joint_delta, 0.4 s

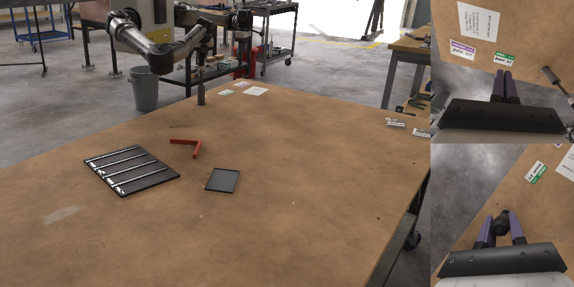R joints 73 25 -72 121 101 -81 -36, 337 17 265, -34 41 -85, 77 64 1, 27. L joints 67 60 -60 123 85 -104 59, 429 289 249, 0 0 -100, 0 -100 0, 2. Torso joints 316. Base. Camera 1353 -1649 705, -44 79 -43, 87 49 2

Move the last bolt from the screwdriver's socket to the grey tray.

R487504491502484506494473 L500500500500500500500498
